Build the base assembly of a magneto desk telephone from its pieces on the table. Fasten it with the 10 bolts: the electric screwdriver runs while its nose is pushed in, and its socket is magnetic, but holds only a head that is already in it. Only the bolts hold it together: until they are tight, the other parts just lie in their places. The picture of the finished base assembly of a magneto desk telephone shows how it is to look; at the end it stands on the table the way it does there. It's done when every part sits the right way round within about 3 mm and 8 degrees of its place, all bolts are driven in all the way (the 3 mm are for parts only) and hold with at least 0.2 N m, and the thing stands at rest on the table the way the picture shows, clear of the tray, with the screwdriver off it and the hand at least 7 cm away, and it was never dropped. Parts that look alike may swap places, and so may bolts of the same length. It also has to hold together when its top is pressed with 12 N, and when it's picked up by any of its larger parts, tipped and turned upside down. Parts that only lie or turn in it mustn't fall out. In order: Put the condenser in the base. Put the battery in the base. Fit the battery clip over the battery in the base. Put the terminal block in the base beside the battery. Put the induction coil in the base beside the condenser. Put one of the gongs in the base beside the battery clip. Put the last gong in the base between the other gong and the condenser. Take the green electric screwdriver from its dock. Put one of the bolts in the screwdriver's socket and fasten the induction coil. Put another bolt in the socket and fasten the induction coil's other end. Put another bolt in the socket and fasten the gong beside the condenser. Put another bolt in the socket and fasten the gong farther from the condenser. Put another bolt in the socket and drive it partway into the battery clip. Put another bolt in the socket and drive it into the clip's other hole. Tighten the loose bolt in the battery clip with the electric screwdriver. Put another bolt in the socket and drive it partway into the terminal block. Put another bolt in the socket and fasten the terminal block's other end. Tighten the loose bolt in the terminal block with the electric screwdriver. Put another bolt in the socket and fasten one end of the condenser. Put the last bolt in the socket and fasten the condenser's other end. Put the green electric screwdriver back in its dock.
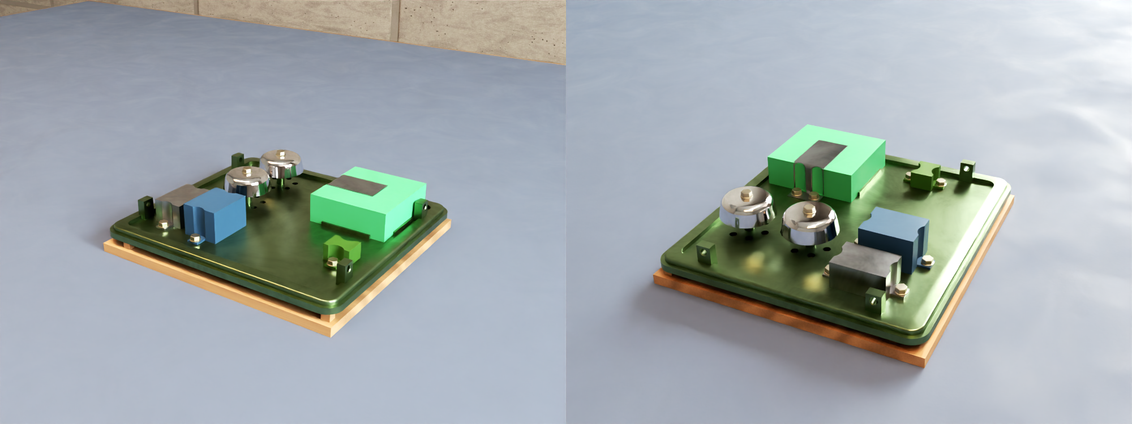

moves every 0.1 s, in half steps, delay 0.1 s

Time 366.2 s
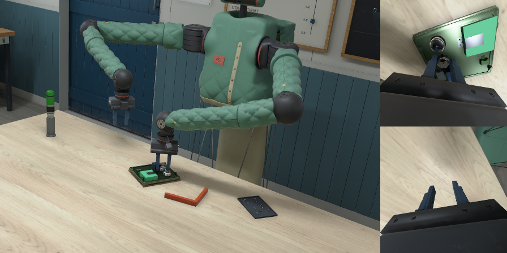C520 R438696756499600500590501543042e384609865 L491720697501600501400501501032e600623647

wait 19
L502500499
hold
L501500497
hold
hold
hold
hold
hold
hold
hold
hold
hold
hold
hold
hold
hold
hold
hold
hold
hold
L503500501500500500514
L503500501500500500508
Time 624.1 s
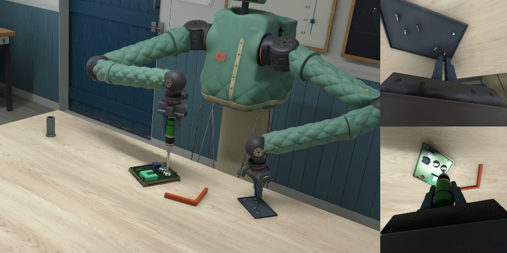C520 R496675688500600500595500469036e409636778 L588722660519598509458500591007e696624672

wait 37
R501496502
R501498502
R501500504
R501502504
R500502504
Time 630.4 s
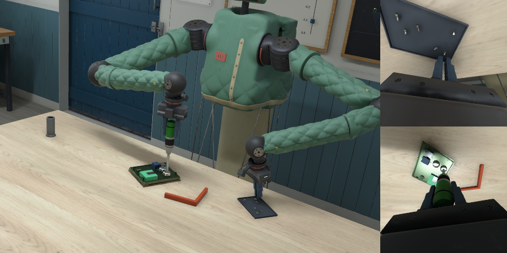C520 R496677688500600500595500470036e411642778 L588722661519598509458500591007e695624672

R499504503
hold
hold
R499506503
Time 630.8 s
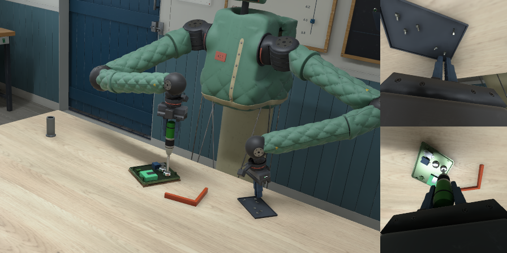C520 R496678688500600499595500469035e413647779 L588722661519598509458500591007e695624672

hold
R499506503
R500506504
R500508504
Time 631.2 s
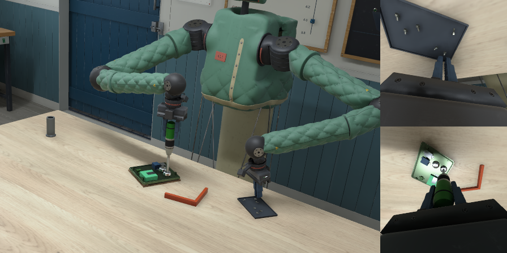C520 R496678688500600499595500469036e413648779 L588722661519598509458500591007e695624672

hold
R501508502
hold
R499508503
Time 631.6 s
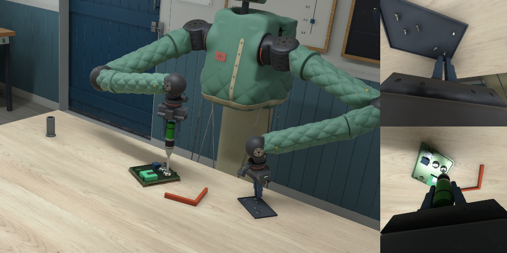C520 R496678688499600499595500469036e413648779 L588722661519598509458500591007e695624672

hold
R500510504
hold
hold
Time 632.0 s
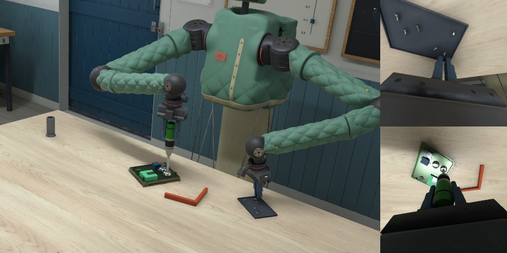C520 R496679688500600499595500469036e413648779 L588722661519598509458500591007e695625672

R499508503
hold
hold
hold
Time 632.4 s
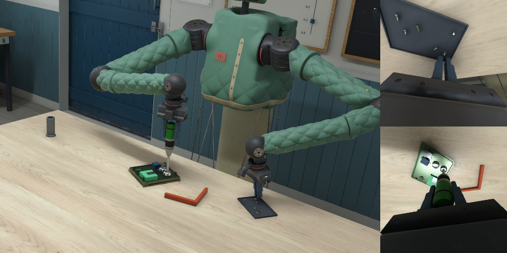C520 R496679688500600500595500469036e413648779 L588722660519598509458500591007e695625672

R500510504
hold
hold
R499508503
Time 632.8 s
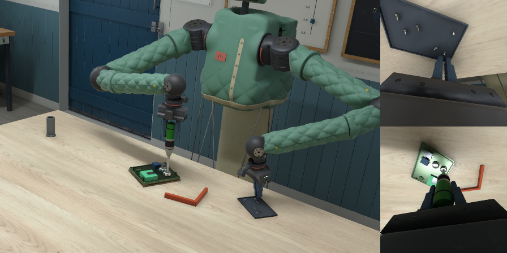C520 R496679688500600499595500469036e413648779 L588722661519598509458500591007e695624672

hold
hold
R501510502
hold
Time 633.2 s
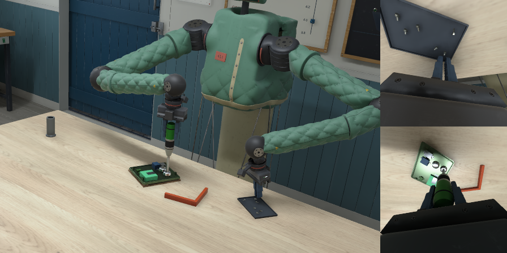C520 R496679688500600499595500469036e413648779 L588722661519598509458500591007e695625671

hold
hold
hold
R500510504
Re548604511
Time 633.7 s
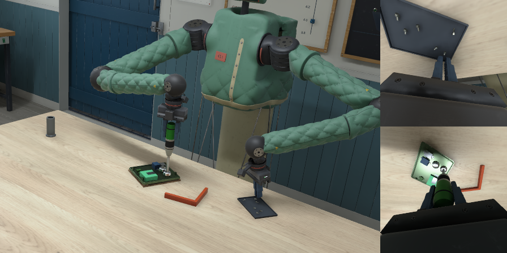C520 R496679687499600500595500469036e413648779 L588722661519598509458500591007e695625672

R500504504e544594508
R500482504e509512496
R498464505e474438489
R499466507
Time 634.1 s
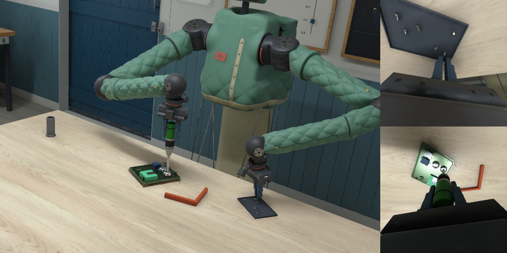C520 R496678688499600499595500469036e417657780 L588722660519598509458500591007e695624672

Re493478492
hold
hold
hold
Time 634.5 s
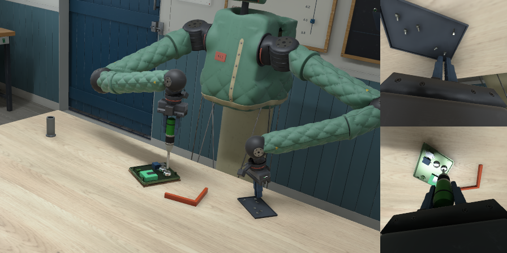C520 R496674688500600499595500469036e414650779 L588722661519598509458500591007e696624672

hold
hold
hold
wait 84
L499498503501498497500
